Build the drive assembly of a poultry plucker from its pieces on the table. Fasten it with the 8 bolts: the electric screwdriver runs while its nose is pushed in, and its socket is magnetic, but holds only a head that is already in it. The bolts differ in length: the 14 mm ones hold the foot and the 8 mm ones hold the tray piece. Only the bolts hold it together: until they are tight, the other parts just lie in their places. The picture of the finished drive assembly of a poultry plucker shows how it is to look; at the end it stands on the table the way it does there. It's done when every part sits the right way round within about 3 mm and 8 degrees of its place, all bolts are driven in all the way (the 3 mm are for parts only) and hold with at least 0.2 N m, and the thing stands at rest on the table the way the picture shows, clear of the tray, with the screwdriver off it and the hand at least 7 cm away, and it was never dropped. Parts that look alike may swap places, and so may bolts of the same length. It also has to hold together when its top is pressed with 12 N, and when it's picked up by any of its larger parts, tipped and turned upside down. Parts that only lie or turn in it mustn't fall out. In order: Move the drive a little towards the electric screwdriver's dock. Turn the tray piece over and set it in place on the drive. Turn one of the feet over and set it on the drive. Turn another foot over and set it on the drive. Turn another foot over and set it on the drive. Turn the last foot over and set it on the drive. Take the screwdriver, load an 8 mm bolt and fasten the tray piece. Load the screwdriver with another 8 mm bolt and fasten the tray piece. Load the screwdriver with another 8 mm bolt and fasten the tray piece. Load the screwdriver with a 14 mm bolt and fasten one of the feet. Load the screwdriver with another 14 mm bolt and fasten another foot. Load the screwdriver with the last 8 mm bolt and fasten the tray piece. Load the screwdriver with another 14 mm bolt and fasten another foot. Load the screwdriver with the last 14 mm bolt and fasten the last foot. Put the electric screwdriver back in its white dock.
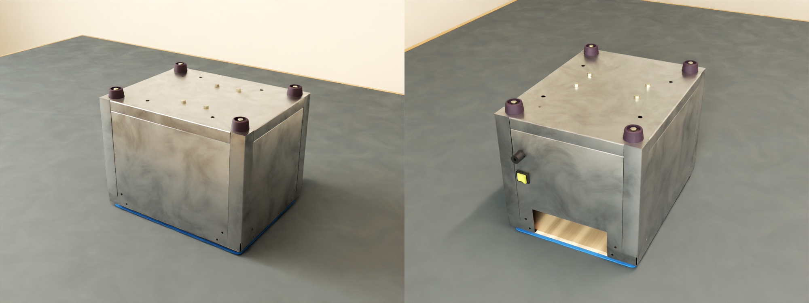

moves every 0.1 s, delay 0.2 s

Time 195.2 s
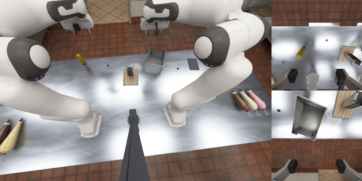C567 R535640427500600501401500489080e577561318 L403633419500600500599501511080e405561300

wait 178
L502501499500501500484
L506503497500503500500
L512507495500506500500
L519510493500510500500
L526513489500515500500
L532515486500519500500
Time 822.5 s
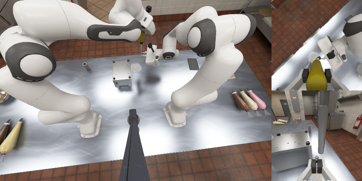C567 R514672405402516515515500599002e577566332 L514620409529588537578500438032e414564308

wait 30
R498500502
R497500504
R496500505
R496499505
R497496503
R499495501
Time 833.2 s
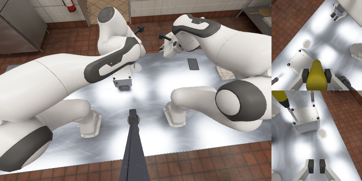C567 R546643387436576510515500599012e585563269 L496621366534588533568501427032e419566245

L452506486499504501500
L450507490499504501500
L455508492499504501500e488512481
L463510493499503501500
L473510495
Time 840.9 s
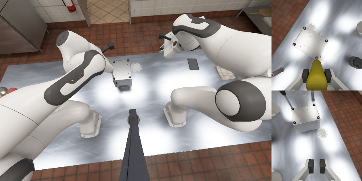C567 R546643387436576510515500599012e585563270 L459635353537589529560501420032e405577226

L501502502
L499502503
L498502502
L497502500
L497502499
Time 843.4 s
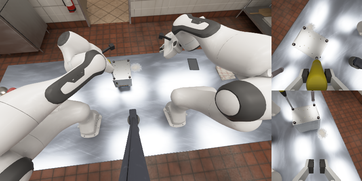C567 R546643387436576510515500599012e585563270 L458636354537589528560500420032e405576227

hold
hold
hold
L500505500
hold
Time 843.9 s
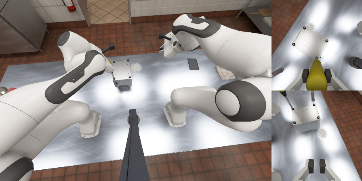C567 R546643387436576510515500599012e585563270 L458636354537589528560500420032e405576227

L500504500
hold
hold
hold
hold
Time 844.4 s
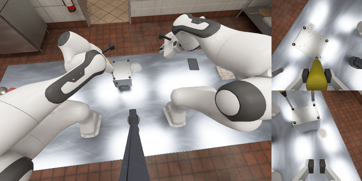C567 R546643387436576510515500599012e585563270 L458637354537589528560500420032e405576227

hold
hold
hold
L500504500
hold
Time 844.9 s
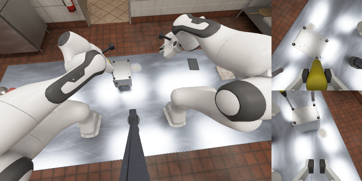C567 R546643387436576510515500599012e585563270 L458637354537589528560500420032e405576227

L500505500
hold
L500505499e503501499
L500504499
hold
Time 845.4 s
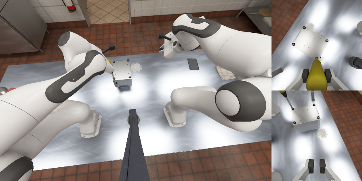C567 R546643387436576510515500599012e585563270 L458637354537589528560500420032e406576227

hold
hold
hold
hold
hold
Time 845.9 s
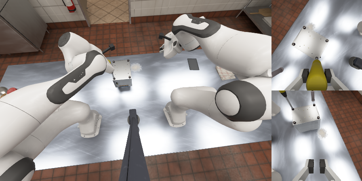C567 R546643387436576510515500599012e585563270 L458637354537589528560500420032e406576227

hold
hold
hold
hold
hold
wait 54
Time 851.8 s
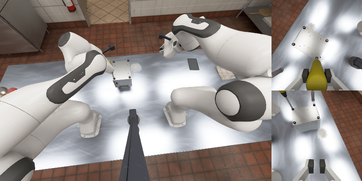C567 R546643387436576510515500599012e585563270 L458637354537589528560500420032e406576227

hold
L500503500
L500502500
L500501500
L500499500
L499495501
L497491502
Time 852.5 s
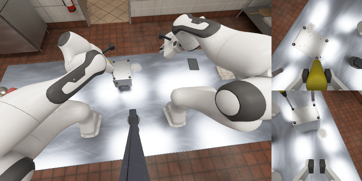C567 R546643387436576510515500599012e585563270 L459636354537589528560500420032e406576227

L490487505
L483487510
L474491516
L468495521
L462499525
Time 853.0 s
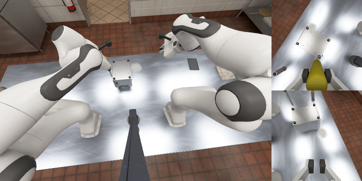C567 R546643387436576510515500599012e585563270 L453632357537589528560500420032e407576227

L459503526
L457504526
L456504526
L455504526e504485528
L455504526
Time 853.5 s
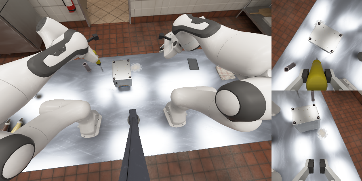C567 R546643387436576510515500599012e585563270 L430633371537589528559500420032e408568240

L455503527
L456502528
L457500528
L457499527
L457502525
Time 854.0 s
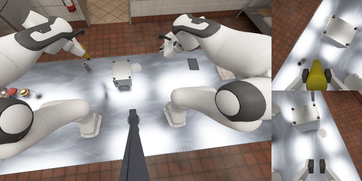C567 R546643387436576510515500599012e585563269 L409635384537589527559500420032e407562254

L458506524
L464510521
L470511518
L479512514
L485512509
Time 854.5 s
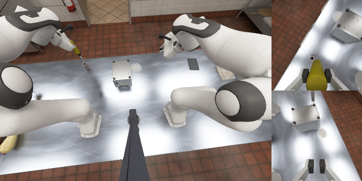C567 R546643387436576510515500599012e585563269 L386638397537589527559500420032e403558275

L493510505
L497506503
hold
L500500500
hold
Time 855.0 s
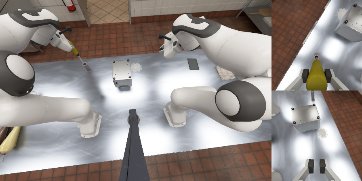C567 R546643387436576510515500599012e585563270 L382643400537589528560500420032e401558281

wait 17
L500500500
L500501500
L500504500
L500507500
L500510500
L500512500
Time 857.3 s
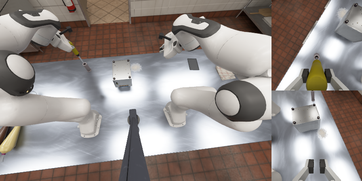C567 R546643387436576510515500599012e585563270 L382644400537589528560500420032e401558281

L500513500
L501513500
L502514500
L501518500
L500522500
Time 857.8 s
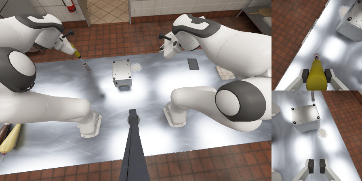C567 R546643387436576510515500599012e585563270 L382651400537589528560500420032e401558284

L498525500
L498527499
L499526498
L500523498
L499518499
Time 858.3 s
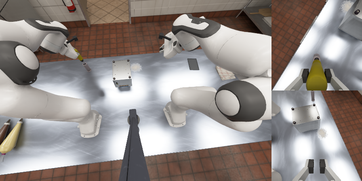C567 R546643387436576510515500599012e585563270 L382663400537589528560500420032e400559291

L499514500
L500510500
L501507500
L501504500
L500503500
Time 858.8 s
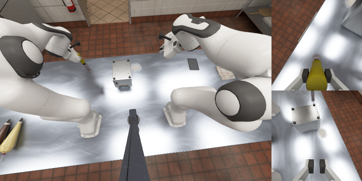C567 R546643387436576510515500599012e585563270 L382672400537589528560500420032e400560297

L500502499
hold
hold
hold
hold
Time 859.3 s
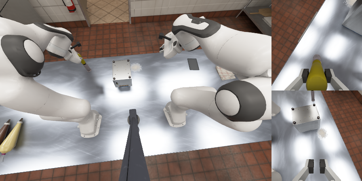C567 R546643387436576510515500599012e585563270 L382674400537589529560501420032e400561299

hold
hold
hold
L500501499499500500528
hold
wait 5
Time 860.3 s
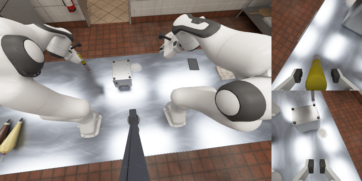C567 R546643387436576510515500599012e585563270 L382674400537589528560501420060e400561299

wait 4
L500499500
L499497500
L499491501
L499484501
L500477501
L500472500
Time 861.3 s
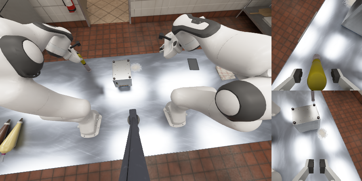C567 R546643387436576510515500599012e585563270 L382672400537589528560500420060e400560298

L501471500
L500473500
L500480500
L500487501
L500494501
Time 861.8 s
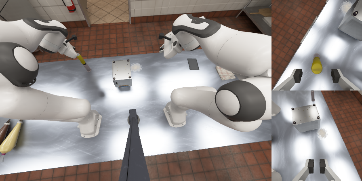C567 R546643387436576510515500599012e585563270 L382657400537589528560501420060e401559287

L500498500
hold
hold
hold
hold
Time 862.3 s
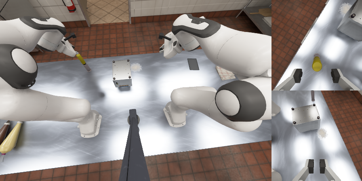C567 R546643387436576510515500599012e585563270 L382655400537589528560501420060e401558287

hold
hold
hold
hold
hold
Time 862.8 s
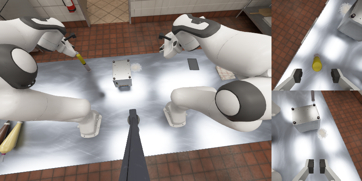C567 R546643387436576510515500599012e585563270 L382655400537589528560501420060e401558287

done
